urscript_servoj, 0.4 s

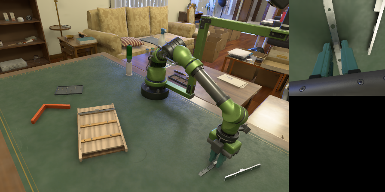R joints -50 59 34 67 -53 75 73, 201 508 782, 0 0 -100, 16 99 0, 20. Camera 721 629 1331, -60 -60 -53, -73 69 5
servoj([-0.8774, 1.0238, 0.5966, 1.1685, -0.9294, 1.3091, 1.2808])
rq_move(202)

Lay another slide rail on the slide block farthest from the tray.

servoj([-0.8790, 1.0288, 0.5938, 1.1692, -0.9286, 1.3021, 1.2891])
